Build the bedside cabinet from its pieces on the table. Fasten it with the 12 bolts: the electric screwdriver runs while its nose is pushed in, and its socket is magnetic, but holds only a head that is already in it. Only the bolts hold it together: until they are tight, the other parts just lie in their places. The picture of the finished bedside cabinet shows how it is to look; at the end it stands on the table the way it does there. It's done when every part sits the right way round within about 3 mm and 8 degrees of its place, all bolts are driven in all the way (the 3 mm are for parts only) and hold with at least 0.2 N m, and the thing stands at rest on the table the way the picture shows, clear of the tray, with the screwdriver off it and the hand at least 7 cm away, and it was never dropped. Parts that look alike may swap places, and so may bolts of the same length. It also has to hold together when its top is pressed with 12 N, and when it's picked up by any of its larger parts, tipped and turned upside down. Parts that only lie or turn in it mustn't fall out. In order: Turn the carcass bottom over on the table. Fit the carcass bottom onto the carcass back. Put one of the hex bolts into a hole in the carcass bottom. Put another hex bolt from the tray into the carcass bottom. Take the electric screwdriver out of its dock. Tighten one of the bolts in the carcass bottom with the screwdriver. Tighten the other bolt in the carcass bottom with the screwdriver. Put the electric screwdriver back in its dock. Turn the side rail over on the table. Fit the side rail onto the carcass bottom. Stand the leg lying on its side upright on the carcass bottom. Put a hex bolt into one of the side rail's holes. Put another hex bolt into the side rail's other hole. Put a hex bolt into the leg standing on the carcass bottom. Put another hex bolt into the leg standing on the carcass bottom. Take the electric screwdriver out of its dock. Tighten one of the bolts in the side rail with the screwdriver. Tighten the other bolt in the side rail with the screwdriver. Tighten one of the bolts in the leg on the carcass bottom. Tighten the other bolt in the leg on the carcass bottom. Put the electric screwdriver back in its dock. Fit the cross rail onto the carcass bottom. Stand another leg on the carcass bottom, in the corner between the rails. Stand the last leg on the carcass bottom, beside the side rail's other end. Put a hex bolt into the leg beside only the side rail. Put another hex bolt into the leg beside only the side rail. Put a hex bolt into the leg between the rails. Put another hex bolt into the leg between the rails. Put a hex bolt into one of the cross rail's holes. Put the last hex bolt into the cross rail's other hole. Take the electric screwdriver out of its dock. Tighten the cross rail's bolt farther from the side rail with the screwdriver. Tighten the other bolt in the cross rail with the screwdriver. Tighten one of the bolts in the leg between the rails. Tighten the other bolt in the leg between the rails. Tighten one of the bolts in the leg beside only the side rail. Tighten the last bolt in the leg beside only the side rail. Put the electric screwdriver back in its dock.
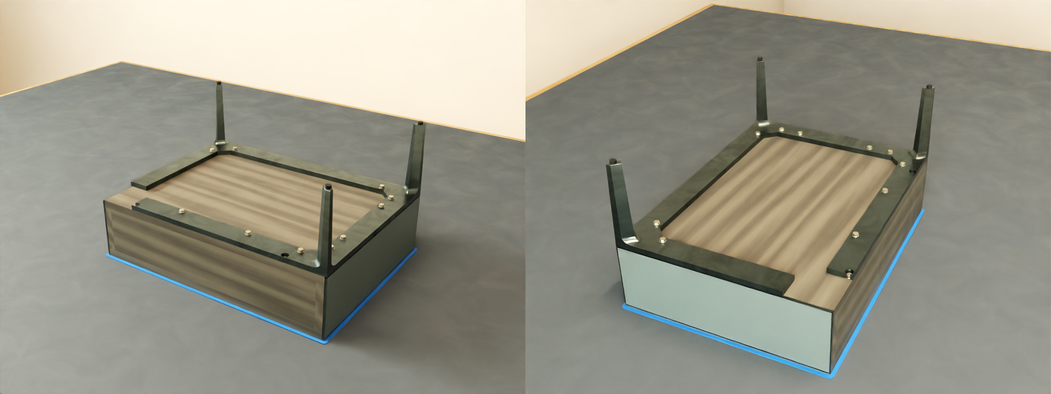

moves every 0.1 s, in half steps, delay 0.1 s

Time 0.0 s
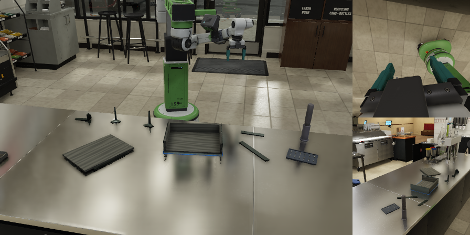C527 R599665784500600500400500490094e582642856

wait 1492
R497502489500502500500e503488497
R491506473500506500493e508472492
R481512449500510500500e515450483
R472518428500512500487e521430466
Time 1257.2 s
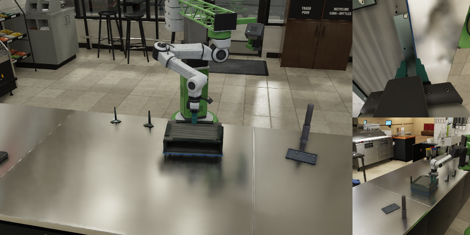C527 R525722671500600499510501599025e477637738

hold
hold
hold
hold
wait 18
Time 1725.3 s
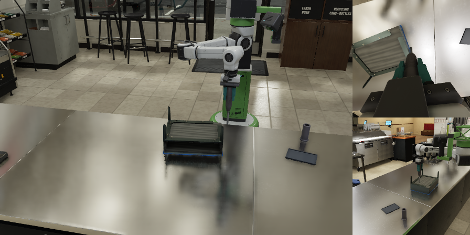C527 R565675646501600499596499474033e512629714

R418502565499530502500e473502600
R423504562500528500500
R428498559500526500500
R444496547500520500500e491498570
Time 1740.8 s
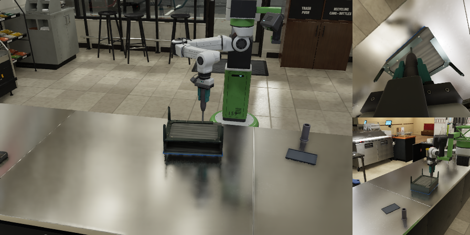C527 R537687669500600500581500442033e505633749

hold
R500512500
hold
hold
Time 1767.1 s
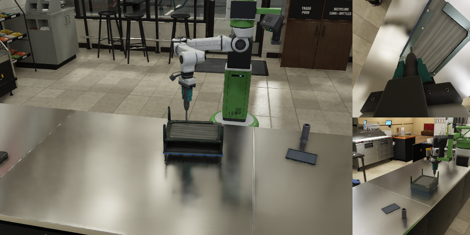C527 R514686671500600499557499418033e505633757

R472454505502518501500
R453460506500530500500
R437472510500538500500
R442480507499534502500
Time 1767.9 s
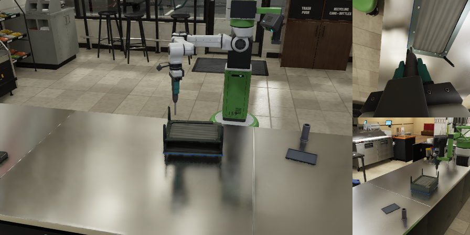C527 R498676673500600500526500403033e505625758

hold
hold
hold
hold
hold
hold
hold
hold
hold
hold
hold
hold
hold
hold
hold
hold
hold
hold
hold
hold
hold
hold
hold
hold
hold
hold
hold
hold
hold
hold
R499496502
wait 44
R500504500
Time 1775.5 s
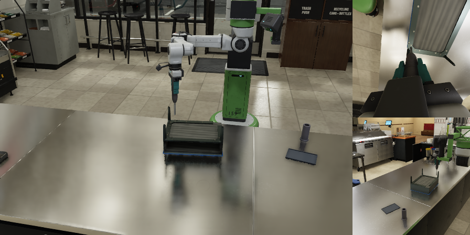C527 R498676673499600500525500403033e505626758

R501514498
R501522498
R502524499
R504522501498500499500
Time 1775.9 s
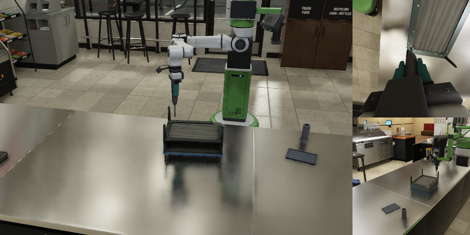C527 R498680673500600500525500403033e505628758

R501516502
R499506502
R500500500
hold
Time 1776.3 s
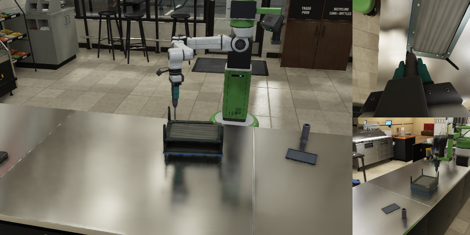C527 R498683673500600499525499403033e505630759

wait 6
R499500502
R499502504
R499504502
R500504500
R501504498
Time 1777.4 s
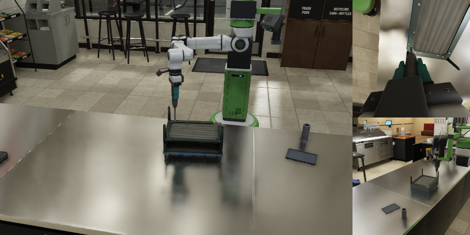C527 R498684673500600499525499403033e505631759

R500504500
R500504500
R500506500
R500508500e500498500
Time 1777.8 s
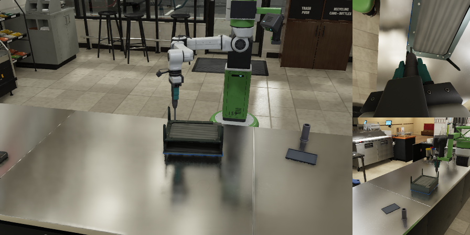C527 R498684673500600499525499403033e505632759

R500508500
R500510500
R502512501
R500510500
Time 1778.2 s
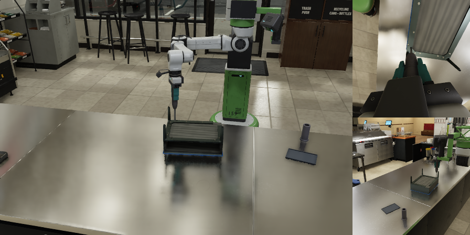C527 R498686673500600499525499403033e505631759

R500510500
R500512500
hold
R500512500
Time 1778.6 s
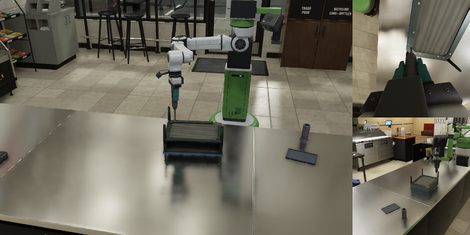C527 R498686673500600499525499403033e505632759

hold
R500512500
hold
hold
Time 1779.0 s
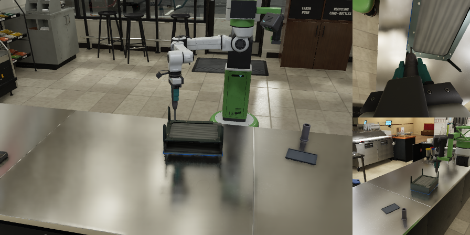C527 R498686673500600499525499403033e505632759

hold
hold
hold
R501512502
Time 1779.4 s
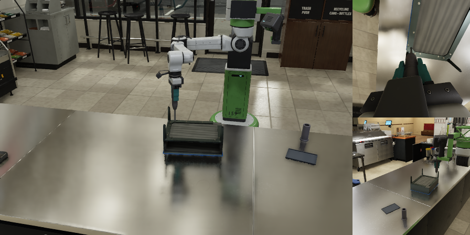C527 R498686673500600499525499403033e505632758

hold
hold
R500512500
hold
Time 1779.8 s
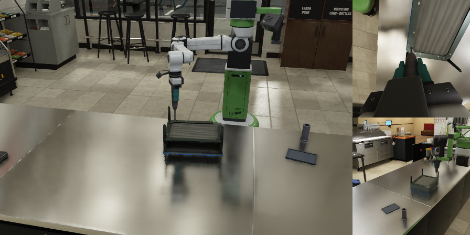C527 R498686673500600499525499403033e506632759

hold
R502512501
hold
R500512500
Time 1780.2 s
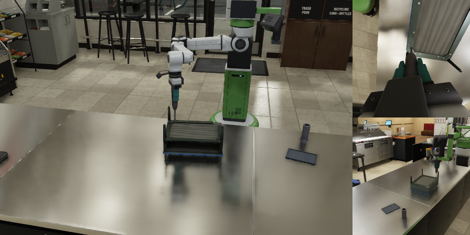C527 R498687673500600499525499403033e506632759

R500514500
hold
R502512501
hold
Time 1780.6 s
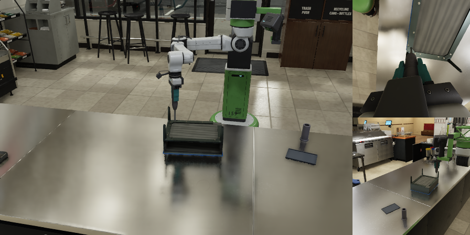C527 R498687673500600499525499403033e505632758

hold
hold
hold
hold
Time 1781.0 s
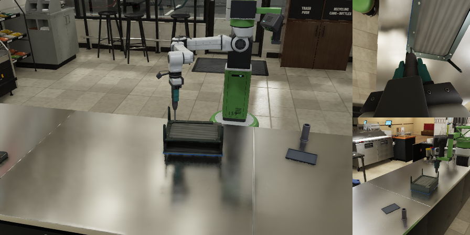C527 R498687673500600499525499403033e505632759

R499510502
hold
R500510500
hold
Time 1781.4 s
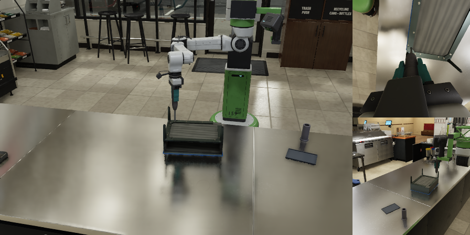C527 R498687673500600499525499403033e506632759

hold
R500510500
R500512500
hold
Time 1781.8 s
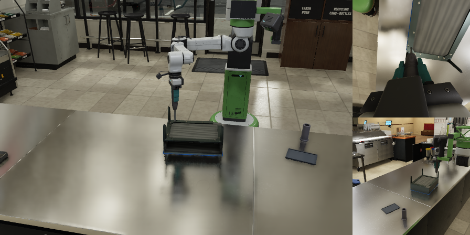C527 R498687673500600499525499403033e506632758

hold
hold
hold
hold
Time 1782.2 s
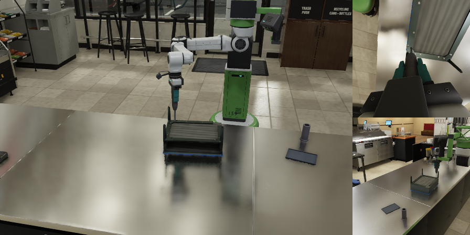C527 R498687673500600499525499403033e505632758

R500512500
hold
hold
hold
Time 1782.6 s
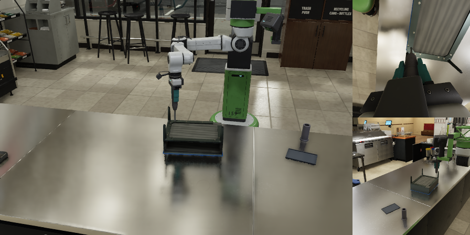C527 R498687673500600500526500404033e505632758

hold
hold
hold
hold
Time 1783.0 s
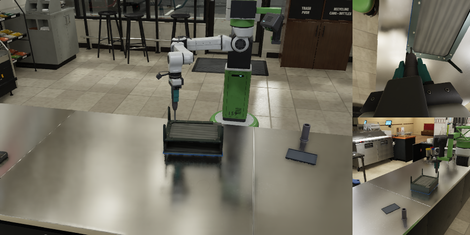C527 R498687673500600500526500403033e505633758

hold
hold
hold
hold
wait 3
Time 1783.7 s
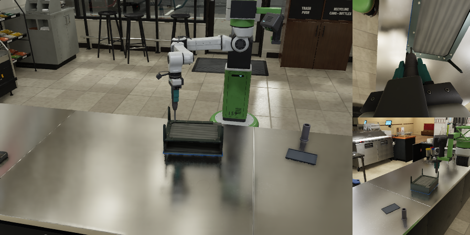C527 R498687673500600500525500403033e505633758

hold
hold
hold
hold
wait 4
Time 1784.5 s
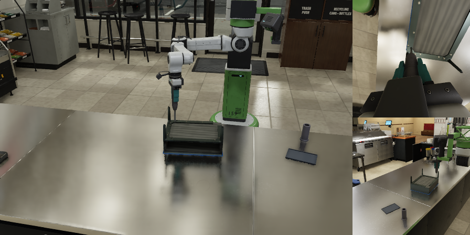C527 R498687673500600500525500403033e505633758

hold
hold
hold
hold
hold
